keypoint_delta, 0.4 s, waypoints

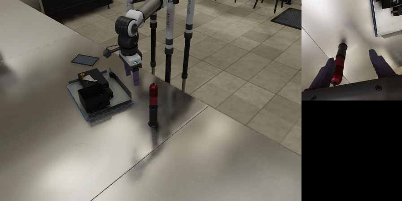R -78 608 871, 4 100 2, -47 0 88, 70. Base. Camera 856, 0 64 77, 100 0 0

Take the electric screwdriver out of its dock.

R592483483487500493491500495 B500500500
